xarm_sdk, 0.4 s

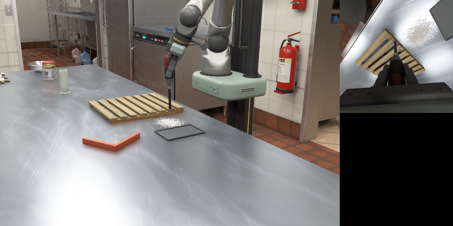R 465 293 171, 23 -27 -94, 62 78 -8, 35. Base. Camera 1147 1540 455, -46 -84 -30, -88 48 0
arm.set_servo_cartesian([464.8, 293.0, 171.5, -175.2, 20.2, 143.3])
arm.set_gripper_position(271)
base.move(0.0, 0.0, 0.0)

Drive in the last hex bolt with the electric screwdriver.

arm.set_servo_cartesian([493.8, 327.3, 163.0, -158.4, 19.1, 149.0])
arm.set_gripper_position(196)
base.move(0.0, 0.1, 0.0)
